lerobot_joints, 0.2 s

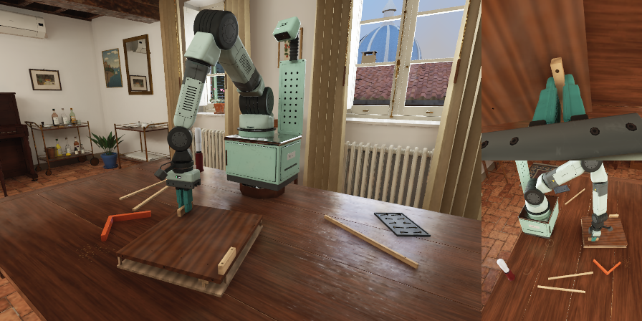R joints -10 50 -16 120 48 17 119, 400 -50 61, 0 1 -100, 24 -97 0, 11. Camera 928 534 406, -80 -55 -24, -57 82 -1
{"j1.pos": -10.5, "j2.pos": 49.9, "j3.pos": -16.1, "j4.pos": 119.9, "j5.pos": 48.3, "j6.pos": 16.7, "j7.pos": 119.2, "grip.pos": 12}

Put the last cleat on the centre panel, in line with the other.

{"j1.pos": -12.4, "j2.pos": 48.2, "j3.pos": -18.0, "j4.pos": 120.6, "j5.pos": 47.6, "j6.pos": 18.4, "j7.pos": 120.4, "grip.pos": 0}
